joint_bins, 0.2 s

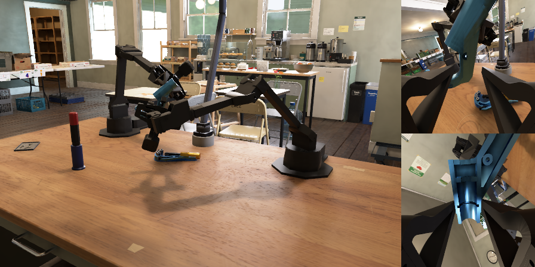R joints 77 14 97 -113 44 70, 315 53 300, 79 61 0, -39 50 -77, 35. L joints 32 46 56 86 110 57, 368 55 227, -79 -61 0, -58 74 -34, 42. Camera 1244 776 450, -81 -52 -26, -54 84 0

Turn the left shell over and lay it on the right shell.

128 128 128 128 128 128 97 130 127 130 128 126 128 161
